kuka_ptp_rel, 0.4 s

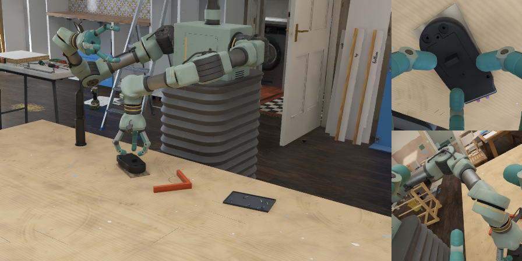R joints 52 43 -21 102 -70 79 -97, 476 -129 441, -1 100 0, 50 1 -87, 110, tips 0 -63 146, 55 32 147, -55 32 146. L joints 89 10 -108 87 -115 84 28, 500 -3 73, 1 -1 -100, 91 -42 1, 48, tips 0 31 135, 28 -16 137, -28 -16 136. Torso joints 356. Base. Camera 1780 1189 689, -78 -56 -29, -59 81 3

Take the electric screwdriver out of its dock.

L: PTP_REL {A1 0.11, A2 0.04, A3 0.04, A4 0.16, A5 0.03, A6 0.09, A7 0.06}
L: GRIP(60.5)
L: SET_thumb({thumb_x 0.0, thumb_y 3.1, thumb_z 2.2})
